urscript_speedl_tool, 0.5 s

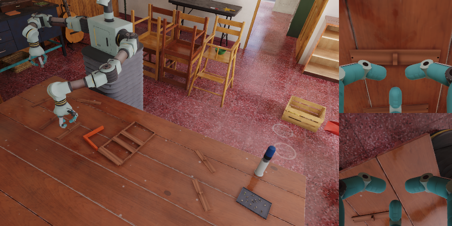R -868 857 1478, 0 100 0, 99 0 16, 30, tips 0 -23 133, 20 11 133, -20 11 132. L -529 939 977, 0 100 0, 0 0 -100, 30, tips 0 23 133, 19 -11 132, -20 -11 132. Base. Camera 997, 5 64 77, 100 -8 0

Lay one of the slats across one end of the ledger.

speedl(in_tool([0.000, 0.000, 0.000, 0.00, 0.00, 0.00]), a=5) # right
rq_move(202) # right
set_thumb([0.000, 0.000, 0.000]) # right
set_index([0.000, 0.000, 0.000]) # right
set_middle([0.000, 0.000, 0.000]) # right
speedl(in_tool([0.003, 0.000, 0.081, 0.00, 0.00, 0.00]), a=5) # left
rq_move(214) # left
set_thumb([0.000, -0.006, -0.002]) # left
set_index([-0.008, 0.004, -0.003]) # left
set_middle([0.006, 0.003, -0.002]) # left
set_base([0.000, 0.000, 0.000])
